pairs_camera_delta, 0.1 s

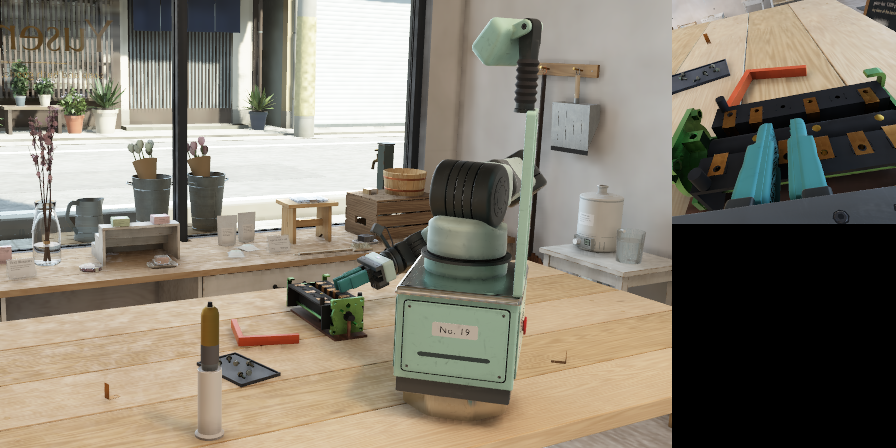R 13 141 2015, -86 36 -36, -44 -19 88, 13. Camera 623, 3 -98 -20

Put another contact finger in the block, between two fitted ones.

position x=+0 y=+3 z=+1 rotation rx=+0.0 ry=+0.0 rz=+0.0 grip=-3
